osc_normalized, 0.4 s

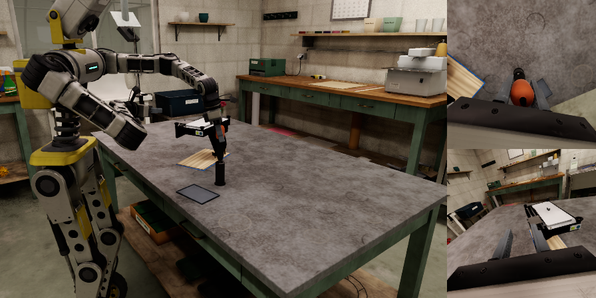R 280 225 1036, 56 81 -18, 82 -57 -1, 38. L 570 53 961, 26 0 -97, 0 -100 0, 34. Base. Camera 567 -1196 1336, 1 95 -32, 100 -1 0

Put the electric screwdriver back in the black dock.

[0.000, 0.000, 0.000, 0.000, 0.000, 0.000, 0.30, -0.004, -0.003, -0.105, 0.000, 0.000, 0.000, 0.56, 0.000, 0.000, 0.000]
